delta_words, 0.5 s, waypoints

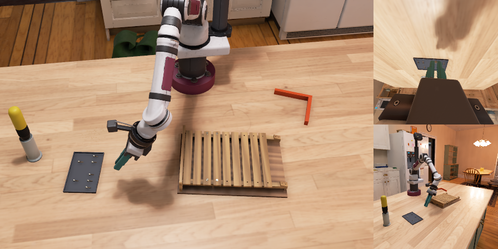R -192 915 689, -50 86 6, -9 1 -100, 6. Camera 995, 0 74 68, 100 0 0

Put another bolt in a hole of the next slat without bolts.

R right 173 up 18 near 16 tipnear 3 ccw 2 tipright 34 close 2
